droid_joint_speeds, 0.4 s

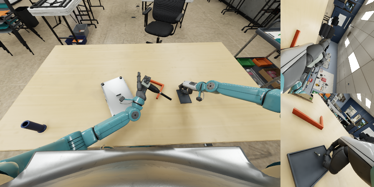R joints 65 55 -99 75 112 -11 -38, 525 -323 759, 8 6 -99, 83 55 10, 0, tips 18 38 106, 20 52 108, 7 44 65. L joints 24 9 -62 82 66 39 107, 484 -60 990, 38 -48 79, -86 13 49, 0, tips 66 -94 80, 21 -40 76, 5 -37 73. Torso joints 326. Base. Head -1 58. Camera 131 -1 1367, 53 -1 -85, -2 -100 0

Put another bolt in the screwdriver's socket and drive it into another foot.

[0.01, 0.01, 0.00, 0.01, -0.01, -0.01, 0.01, 1.00, 0.001, 0.012, -0.006, 0.002, -0.013, -0.007, 0.000, 0.002, 0.000, 0.00, 0.00, 0.00, 0.00, 0.00, 0.00, 0.00, 1.00, 0.000, 0.000, 0.000, 0.000, 0.000, 0.000, 0.000, 0.000, 0.000, 0.000, 0.000, 0.000, 0.000, 0.00, 0.00]
